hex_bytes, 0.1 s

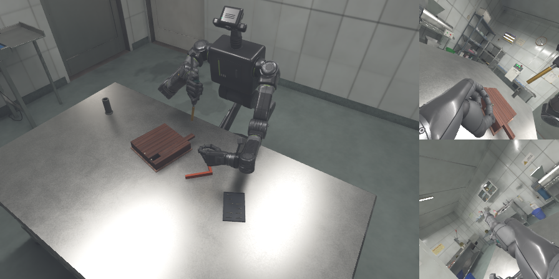R -3 633 990, 78 -1 -62, -61 -21 -77, 0, tips 65 95 80, 22 50 75, 5 48 75, -12 45 74, -30 49 75. L -21 906 932, -48 22 85, 88 10 47, 0, tips 18 -39 106, 19 -52 108, 6 -45 64, -10 -43 57, -21 -41 52. Base. Camera 1059, 0 68 73, 100 -1 0

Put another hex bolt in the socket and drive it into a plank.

8327D58428247FD7F0FFF8008008008008008008008008008008008008008008008397D78717E88AC84AFFF800800800800800800800800800800800800800800800800800800
